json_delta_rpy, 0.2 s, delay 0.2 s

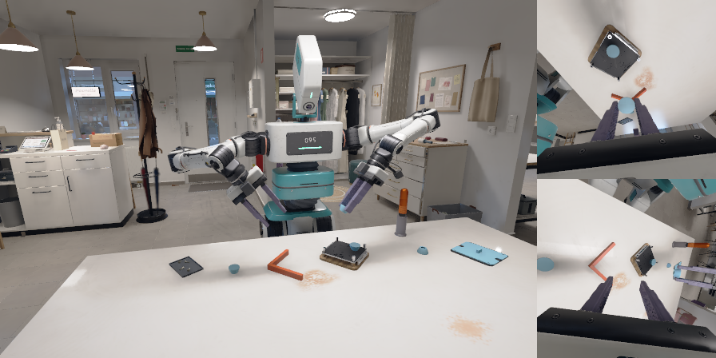R 425 -216 196, 0 62 -79, 4 79 62, 62. L 417 42 203, 0 -60 -80, 100 -3 2, 37. Base. Camera 1289 -387 535, -96 17 -24, 18 98 -2

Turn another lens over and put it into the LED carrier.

{"right": {"position": {"x": -2.4, "y": -35.8, "z": -27.6}, "rotation": {"roll": -9.1, "pitch": 0.2, "yaw": -0.2}}, "left": {"position": {"x": -4.0, "y": -4.8, "z": -25.1}, "rotation": {"roll": 9.5, "pitch": -0.2, "yaw": 0.0}, "grip": 0.24}}
